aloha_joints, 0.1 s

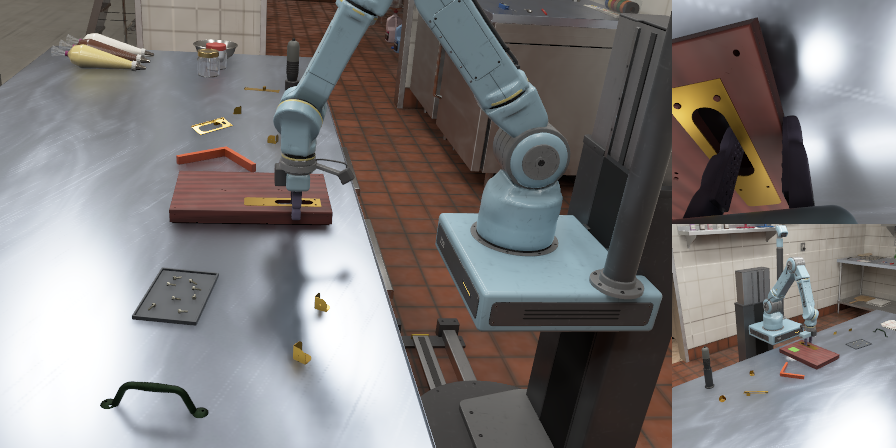R joints 2 33 -5 122 -1 29 -21, 481 -47 29, 0 0 -100, -1 100 0, 32. Torso joints 430. Base. Camera 564 1166 586, -12 -90 -43, -99 10 7
[0.043, 0.582, -0.088, 2.134, -0.009, 0.502, -0.366, 0.44, 0.430, 0.000, 0.000, 0.000]

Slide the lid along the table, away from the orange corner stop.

[0.045, 0.581, -0.088, 2.136, -0.009, 0.501, -0.367, 0.64, 0.430, 0.000, 0.000, 0.000]
